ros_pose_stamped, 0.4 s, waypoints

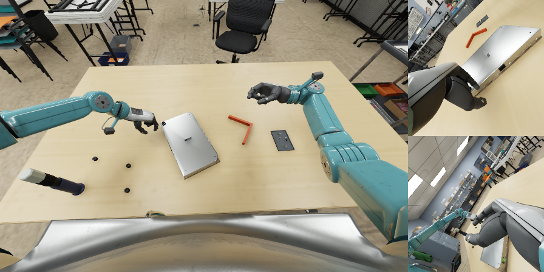R 488 -182 1031, -65 76 11, 74 66 -13, 14, tips 15 26 124, 15 67 126, 6 44 74. L 495 230 847, -1 3 -100, -41 91 4, 14, tips 15 -26 125, 16 -67 126, 7 -44 74. Base. Head -1 58. Camera 131 -1 1367, 53 -1 -85, -2 -100 0
right_pose: {position: {x: 0.4884, y: -0.1820, z: 1.0309}, orientation: {x: -0.318, y: -0.586, z: -0.267, w: 0.696}}
right_gripper: {position: 0.0141}
right_thumb: {thumb_x: 0.0148, thumb_y: 0.0263, thumb_z: 0.1245}
right_index: {index_x: 0.0149, index_y: 0.0672, index_z: 0.1256}
right_middle: {middle_x: 0.0062, middle_y: 0.0436, middle_z: 0.0743}
left_pose: {position: {x: 0.4948, y: 0.2299, z: 0.8469}, orientation: {x: 0.207, y: -0.978, z: -0.017, w: 0.004}}
left_gripper: {position: 0.0142}
left_thumb: {thumb_x: 0.0149, thumb_y: -0.0263, thumb_z: 0.1247}
left_index: {index_x: 0.0155, index_y: -0.0673, index_z: 0.1258}
left_middle: {middle_x: 0.0067, middle_y: -0.0436, middle_z: 0.0736}
base: {forward: 0.0000, left: 0.0000, turn_left: 0.000}
head: {pan: -0.022, tilt: 1.007}

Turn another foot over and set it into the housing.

right_thumb: {thumb_x: 0.0149, thumb_y: 0.0257, thumb_z: 0.1245}
right_index: {index_x: 0.0147, index_y: 0.0670, index_z: 0.1256}
right_middle: {middle_x: 0.0061, middle_y: 0.0438, middle_z: 0.0738}
left_pose: {position: {x: 0.3930, y: 0.3059, z: 0.8188}, orientation: {x: 0.434, y: -0.901, z: 0.002, w: -0.010}}
left_thumb: {thumb_x: 0.0151, thumb_y: -0.0268, thumb_z: 0.1248}
left_index: {index_x: 0.0154, index_y: -0.0674, index_z: 0.1258}
left_middle: {middle_x: 0.0066, middle_y: -0.0437, middle_z: 0.0738}
base: {forward: 0.0000, left: -0.0002, turn_left: 0.000}
